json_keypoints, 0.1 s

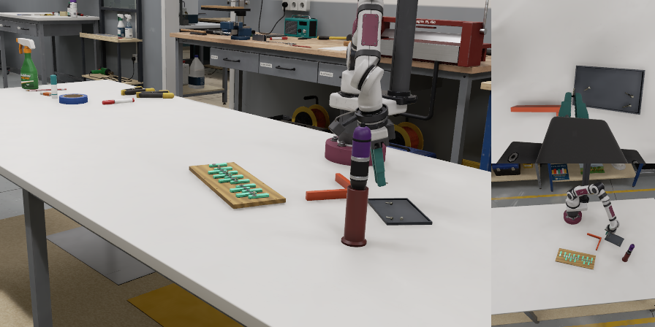R 256 271 815, -30 1 -95, 58 80 -18, 6. Camera 1346 1030 1213, -64 -71 -27, -75 66 2
{"arm": {"points": [292.7, 269.4, 929.3, 248.7, 260.0, 817.2, 263.9, 281.1, 812.6]}}

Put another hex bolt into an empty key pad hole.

{"arm": {"points": [304.9, 252.0, 931.6, 251.9, 249.7, 823.1, 271.8, 265.6, 816.3]}}
